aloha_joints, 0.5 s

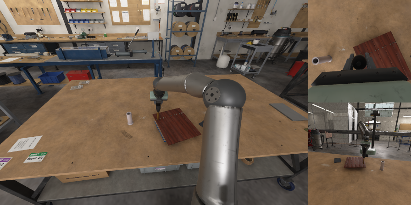R joints 24 34 43 90 -43 44 40, 680 50 960, 44 -4 -90, -7 -100 1, 33. Torso joints 429. Base. Camera 19 142 1456, 80 -7 -60, -9 -100 0
[0.414, 0.596, 0.751, 1.579, -0.758, 0.769, 0.696, 0.30, 0.429, 0.000, 0.000, 0.000]

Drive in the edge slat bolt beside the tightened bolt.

[0.458, 0.618, 0.782, 1.558, -0.703, 0.777, 0.648, 0.01, 0.429, 0.000, 0.000, 0.000]
